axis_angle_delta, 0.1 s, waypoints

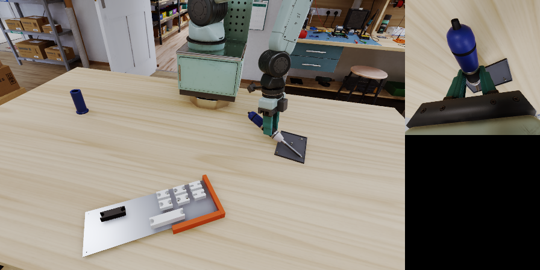R 255 266 817, 10 17 -98, -87 49 -1, 32. Camera 897 160 1247, -77 -16 -61, -23 97 3

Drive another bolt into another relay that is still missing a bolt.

position: -1.6 1.1 -0.1; rotation: -0.01 0.01 -1.00 7.9; gripper: 0.0
